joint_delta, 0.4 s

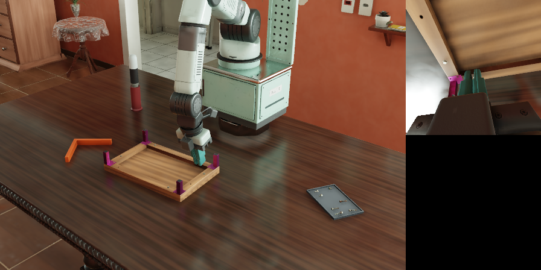R joints -16 55 1 108 4 33 8, 366 98 46, -28 -3 -96, 9 -100 0, 5. Camera 1365 983 815, -67 -58 -46, -65 76 0

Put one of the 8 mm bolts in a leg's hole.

R502500503510501494499499
